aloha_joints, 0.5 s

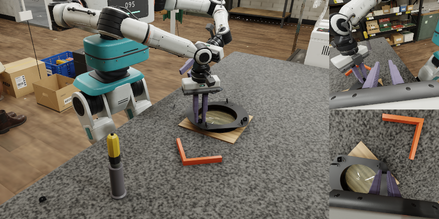R joints 94 2 -118 64 -71 64 94, 529 3 824, 0 6 -100, -61 -79 -5, 17. L joints 71 63 -89 111 -35 40 -82, 404 61 959, 0 -92 -38, -100 0 1, 31. Torso joints 352. Base. Camera 1106 -764 1400, -62 62 -49, 71 71 0
[1.237, 1.102, -1.557, 1.939, -0.608, 0.701, -1.423, 0.24, 1.648, 0.040, -2.057, 1.116, -1.238, 1.123, 1.640, 0.14, 0.352, 0.000, 0.000, 0.000]

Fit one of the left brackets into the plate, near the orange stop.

[1.237, 1.102, -1.557, 1.938, -0.608, 0.701, -1.423, 0.24, 1.637, 0.038, -2.060, 1.113, -1.243, 1.112, 1.642, 0.12, 0.352, 0.000, 0.000, 0.000]
